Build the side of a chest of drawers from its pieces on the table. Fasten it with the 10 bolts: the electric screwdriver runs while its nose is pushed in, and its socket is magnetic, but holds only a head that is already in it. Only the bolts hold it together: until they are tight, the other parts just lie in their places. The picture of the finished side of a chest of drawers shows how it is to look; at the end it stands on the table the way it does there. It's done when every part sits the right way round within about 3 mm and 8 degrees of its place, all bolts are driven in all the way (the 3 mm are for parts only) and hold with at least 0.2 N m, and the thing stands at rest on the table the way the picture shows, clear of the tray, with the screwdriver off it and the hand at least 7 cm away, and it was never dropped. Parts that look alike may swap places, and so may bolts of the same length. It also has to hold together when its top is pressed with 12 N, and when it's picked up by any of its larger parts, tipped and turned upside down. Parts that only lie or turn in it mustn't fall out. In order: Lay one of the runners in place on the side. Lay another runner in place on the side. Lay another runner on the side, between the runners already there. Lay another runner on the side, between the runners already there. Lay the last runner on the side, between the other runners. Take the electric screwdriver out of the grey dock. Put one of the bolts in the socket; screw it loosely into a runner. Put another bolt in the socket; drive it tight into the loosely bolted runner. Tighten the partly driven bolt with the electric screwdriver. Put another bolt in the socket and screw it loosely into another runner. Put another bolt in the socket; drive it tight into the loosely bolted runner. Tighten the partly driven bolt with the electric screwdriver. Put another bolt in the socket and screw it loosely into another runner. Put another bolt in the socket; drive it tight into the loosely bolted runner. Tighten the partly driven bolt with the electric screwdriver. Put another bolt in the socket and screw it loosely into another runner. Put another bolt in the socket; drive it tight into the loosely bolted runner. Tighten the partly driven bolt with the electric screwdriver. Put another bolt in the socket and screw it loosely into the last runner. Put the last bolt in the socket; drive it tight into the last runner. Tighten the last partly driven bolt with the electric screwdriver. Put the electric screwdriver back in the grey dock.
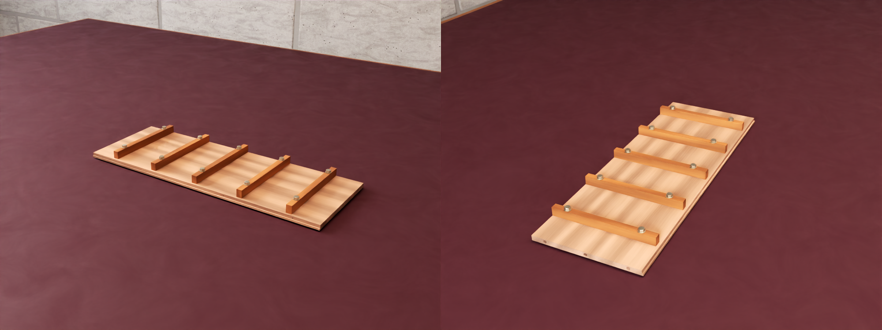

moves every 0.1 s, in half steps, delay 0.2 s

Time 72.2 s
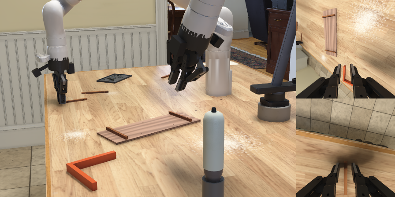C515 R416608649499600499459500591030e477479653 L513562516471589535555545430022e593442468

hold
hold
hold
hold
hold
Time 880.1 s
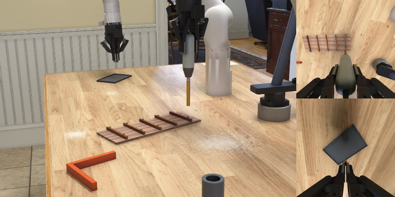C515 R461588737504600491590500543002e500461699 L525553582500600499584500555036e566441522

R509482455508464506500
R510482459508464506500
R508482453507464508500
R511482456507464508500
R511480456507464508500
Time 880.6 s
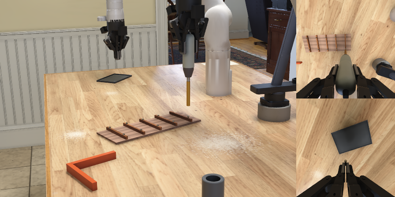C515 R464583725499600500570500571002e509452689 L525553582500600500584500555036e566441522

R509480455507464508500
R509480457506464511500
R511482456504464511500
R510480455503466510500
R510480455503466510500
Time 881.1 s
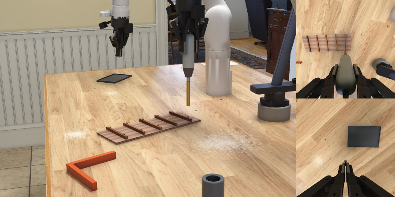C515 R466578713490599505542500591002e522444682 L525553582500600500584500555036e566441522

R509482455502464512500
R511484456501464510500
R510482455499464511500
R510480455499464511500
R510482455499464511500
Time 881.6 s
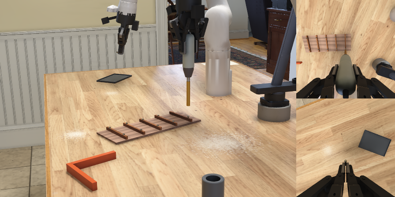C515 R469574703479598503513500599002e536439678 L525553582500600500584500555036e566441522

R509482455497464511500
R509482455495466512500e540494502
R508480453495466512500
R510482455495464510500e535496505
R510482455494464508500
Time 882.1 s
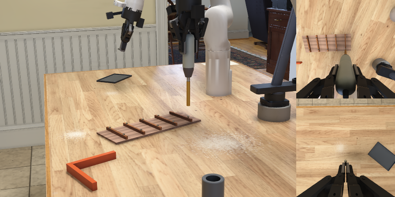C515 R472568689469595493476500597002e548437677 L525553582500600500584500555036e566441522

R510482455494466508500e525498505
R509482455493466511500
R510482455492466509500
R510484455492464509500
R510488455490464509500
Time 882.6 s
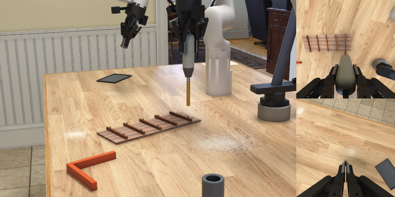C515 R474564678465592480449500586002e556436677 L525553582500600500584500555036e566441522

R512496454490464508500
R512506452489464506500
R512514452489464506500e475508552
R512518454489464506500
R510518455489464506500
